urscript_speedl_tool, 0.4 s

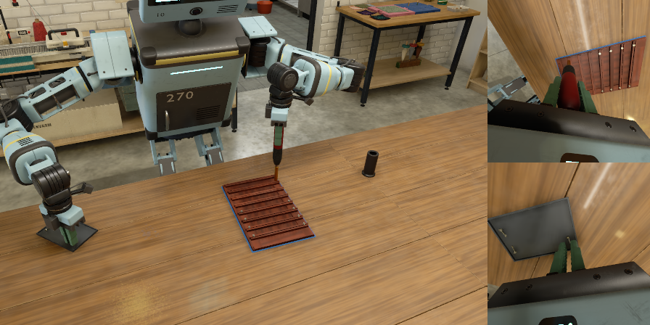R -478 816 794, 1 100 0, 89 0 -46, 9. L 117 655 1084, 0 100 0, -15 0 -99, 30. Base. Camera 1604, 1 57 82, 100 -1 0

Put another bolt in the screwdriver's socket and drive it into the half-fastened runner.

speedl(in_tool([0.000, -0.001, 0.002, 0.00, 0.00, 0.00]), a=5) # right
rq_move(233) # right
speedl(in_tool([0.000, 0.000, 0.001, 0.00, 0.00, 0.00]), a=5) # left
rq_move(254) # left
set_base([0.000, 0.000, 0.000])
